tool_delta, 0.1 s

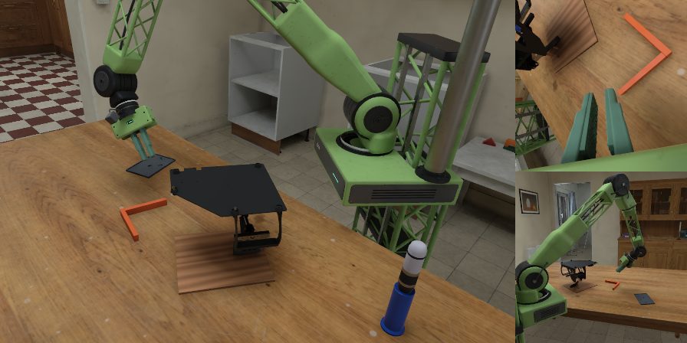R -271 498 940, 45 75 -48, -88 46 -11, 12. Base. Camera 643, 3 48 88, 100 -5 0

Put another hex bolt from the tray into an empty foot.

R464517492488491512500
